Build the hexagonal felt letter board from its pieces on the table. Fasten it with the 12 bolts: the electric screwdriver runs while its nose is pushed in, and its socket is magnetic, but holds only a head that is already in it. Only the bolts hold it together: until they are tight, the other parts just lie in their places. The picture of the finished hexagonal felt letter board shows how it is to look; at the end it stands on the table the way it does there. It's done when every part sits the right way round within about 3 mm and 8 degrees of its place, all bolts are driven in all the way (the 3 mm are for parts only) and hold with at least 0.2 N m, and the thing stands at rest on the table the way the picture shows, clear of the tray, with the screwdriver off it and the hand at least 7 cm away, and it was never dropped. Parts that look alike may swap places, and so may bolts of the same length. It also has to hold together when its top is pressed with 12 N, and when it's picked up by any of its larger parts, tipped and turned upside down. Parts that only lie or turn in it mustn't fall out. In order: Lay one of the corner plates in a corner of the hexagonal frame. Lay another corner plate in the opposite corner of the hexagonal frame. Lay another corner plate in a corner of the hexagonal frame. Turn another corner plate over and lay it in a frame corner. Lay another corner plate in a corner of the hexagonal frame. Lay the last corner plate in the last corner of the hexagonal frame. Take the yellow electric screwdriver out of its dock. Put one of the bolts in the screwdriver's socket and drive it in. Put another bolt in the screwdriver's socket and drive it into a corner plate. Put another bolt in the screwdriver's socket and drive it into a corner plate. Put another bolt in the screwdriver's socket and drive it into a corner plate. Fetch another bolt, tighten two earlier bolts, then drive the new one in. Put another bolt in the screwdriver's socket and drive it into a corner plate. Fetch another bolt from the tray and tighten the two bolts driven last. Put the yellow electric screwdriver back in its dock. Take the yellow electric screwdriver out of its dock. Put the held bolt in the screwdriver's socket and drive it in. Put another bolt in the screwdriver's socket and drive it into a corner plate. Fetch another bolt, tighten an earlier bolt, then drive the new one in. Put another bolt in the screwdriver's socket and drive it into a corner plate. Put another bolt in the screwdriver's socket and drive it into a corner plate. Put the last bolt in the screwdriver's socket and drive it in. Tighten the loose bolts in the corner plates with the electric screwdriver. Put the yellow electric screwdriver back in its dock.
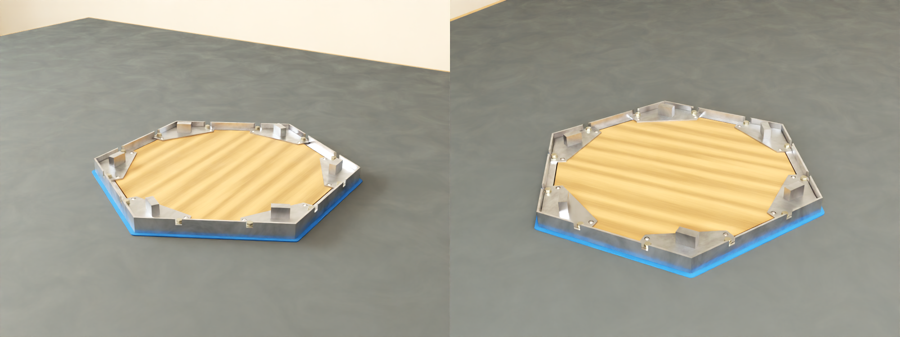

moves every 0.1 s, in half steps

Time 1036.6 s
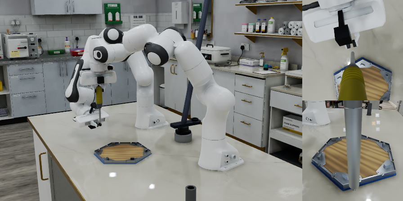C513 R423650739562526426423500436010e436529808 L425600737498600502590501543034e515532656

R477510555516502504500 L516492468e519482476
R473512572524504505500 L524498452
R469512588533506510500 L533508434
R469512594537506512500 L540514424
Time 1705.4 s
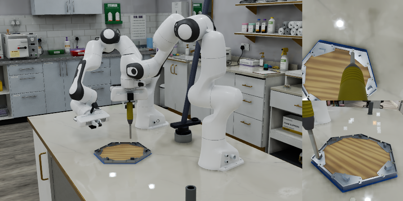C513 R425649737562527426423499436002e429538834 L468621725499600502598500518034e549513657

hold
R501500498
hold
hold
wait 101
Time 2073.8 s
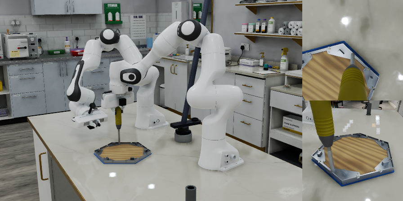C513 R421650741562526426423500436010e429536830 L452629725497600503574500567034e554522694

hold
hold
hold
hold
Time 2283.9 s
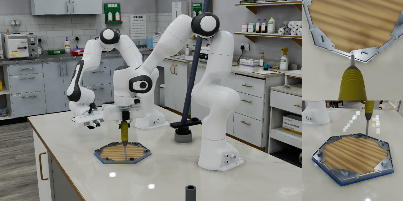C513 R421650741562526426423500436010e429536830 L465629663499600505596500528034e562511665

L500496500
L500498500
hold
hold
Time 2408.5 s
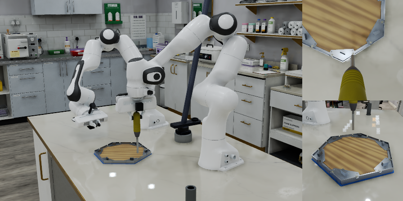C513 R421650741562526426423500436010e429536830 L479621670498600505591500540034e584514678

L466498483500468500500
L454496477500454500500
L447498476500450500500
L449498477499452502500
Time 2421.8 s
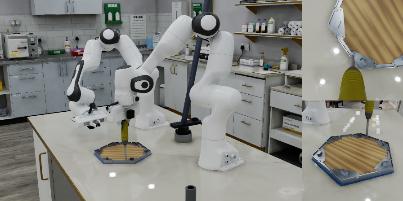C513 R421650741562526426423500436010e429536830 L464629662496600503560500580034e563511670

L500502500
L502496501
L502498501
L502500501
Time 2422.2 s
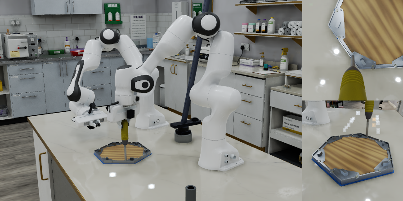C513 R421650741562526426423500436010e429536830 L464628662495600503560501580034e563511670

hold
L500500500
hold
hold
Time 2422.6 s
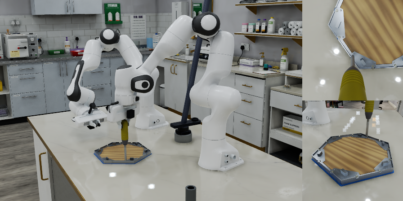C513 R421650741562526426423500436010e429536830 L464628662495600503560501580034e563511670

hold
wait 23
L500506500
L502512501
L502508501
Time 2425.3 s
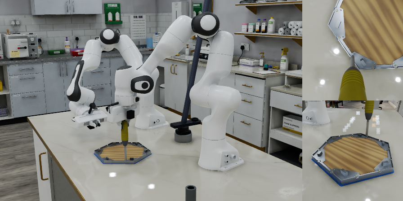C513 R421650741562526426423500436010e430536830 L464629662495600503559501580034e563511670

L500498500
L500496500
L500498500
hold
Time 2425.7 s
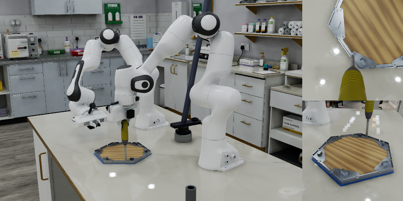C513 R421650741562526426423500436010e429536830 L464628662495600503560501580034e563511670

hold
hold
hold
hold
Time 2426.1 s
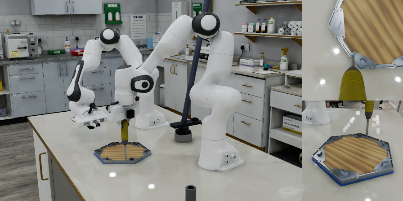C513 R421650741562526426423500436010e429536830 L464628662495600503560501580034e563511670

hold
hold
hold
hold
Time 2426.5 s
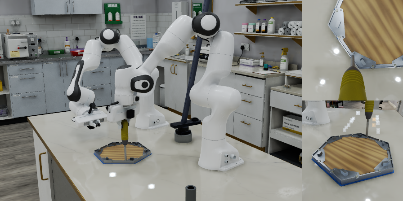C513 R421650741562526426423500436010e429536830 L464628662495600503560501580034e563511670

hold
hold
hold
hold
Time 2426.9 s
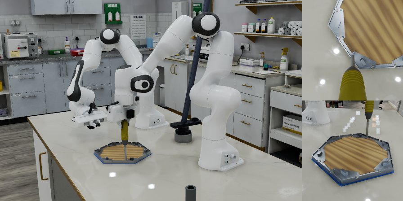C513 R421650741562526426423500436010e429536830 L464628662495600503560501580034e563511670

hold
hold
hold
hold
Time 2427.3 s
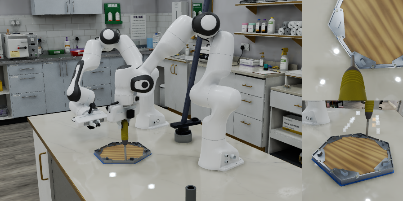C513 R421650741562526426423500436010e429536830 L464628662495600503560501580034e563511670

hold
hold
hold
hold
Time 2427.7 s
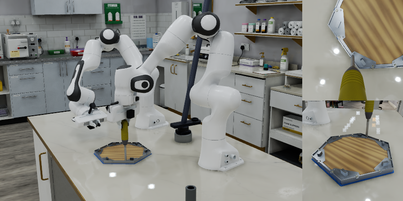C513 R421650741562526426423500436010e429536830 L464628662495600503560501580034e563511670

hold
hold
hold
hold
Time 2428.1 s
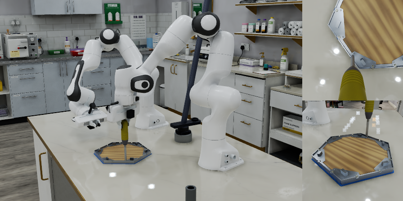C513 R421650741562526426423500436010e429536830 L464628662495600503560501580034e563511670

hold
hold
hold
hold
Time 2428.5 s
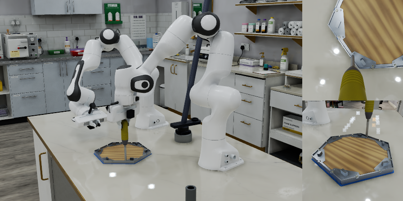C513 R421650741562526426423500436010e429536830 L464628662495600503560501580034e563511670

hold
hold
hold
hold
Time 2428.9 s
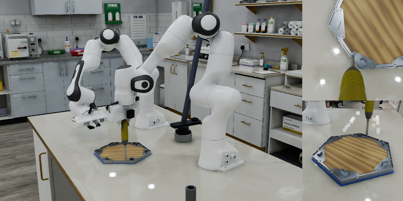C513 R421650741562526426423500436010e429536830 L464628662495600503560501580034e563511670

hold
hold
hold
hold
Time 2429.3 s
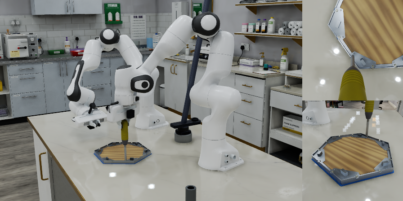C513 R421650741562526426423500436010e429536830 L464628662495600503560501580034e563511670

hold
hold
hold
hold
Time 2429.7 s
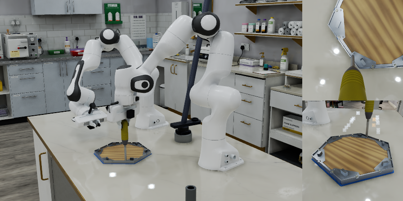C513 R421650741562526426423500436010e429536830 L464628662495600503560501580034e563511670

hold
hold
hold
hold
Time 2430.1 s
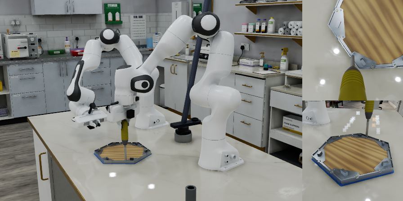C513 R421650741562526426423500436010e429536830 L464628662495600503560501580034e563511670

hold
hold
hold
hold
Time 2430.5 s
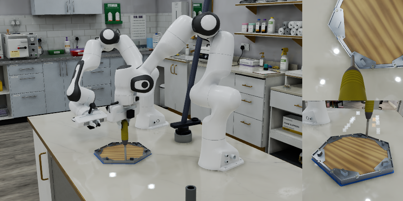C513 R421650741562526426423500436010e429536830 L464628662495600503560501580034e563511670

hold
hold
hold
hold
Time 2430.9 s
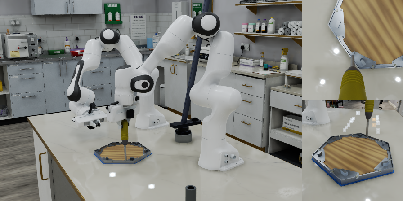C513 R421650741562526426423500436010e429536830 L464628662495600503560501580034e563511670

L500498500
L500496500
L500492500
L500482500
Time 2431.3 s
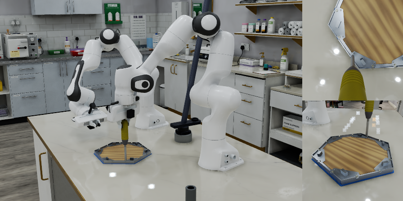C513 R421650741562526426423500436010e429536830 L464628662495600503560500580034e564511670

L497472501
L496470503
L497474501
L498478499
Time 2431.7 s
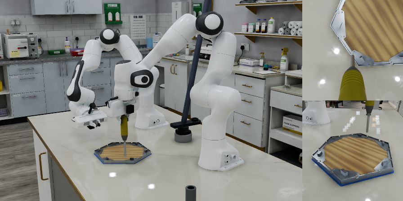C513 R421650741562526426423500436010e429536830 L464622663495600503560500580034e567512673

L498486499
L499492502
hold
hold
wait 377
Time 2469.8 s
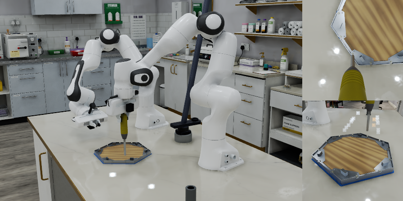C513 R421650741562526426423500436010e429536830 L464621663495600503560500580034e568512674

L498498499500498500500
L498498499500496500500
L500498500500496500500
L500498500500496500500
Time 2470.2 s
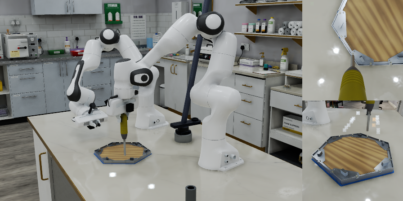C513 R421650741562526426423500436010e430536830 L463621663495600503558500582034e568512674

L500498500500496500500
hold
L500498500500498500500
hold
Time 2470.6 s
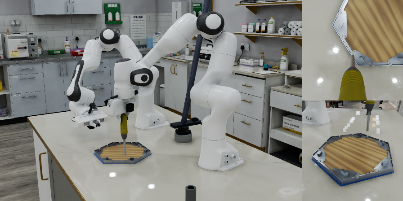C513 R421650741562526426423500436010e429536830 L463621663495600503556500583034e568512674

hold
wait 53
L503502499
L503510499
L503516499
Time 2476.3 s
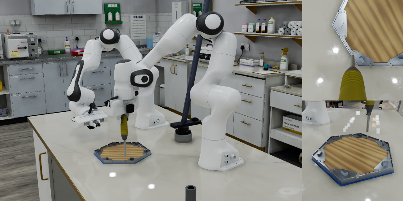C513 R421650741562526426423500436010e429536830 L464622663495600503556500583034e568512674

L503518499
L501516498
L500514500
L500510500
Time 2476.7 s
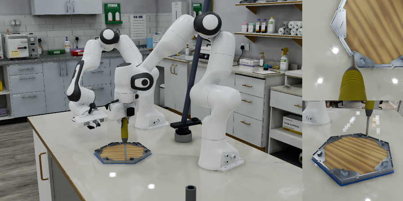C513 R421650741562526426423500436010e430536830 L464626663495600503556500583034e565512672

L500508500
L500504500
L500502500
L500502500
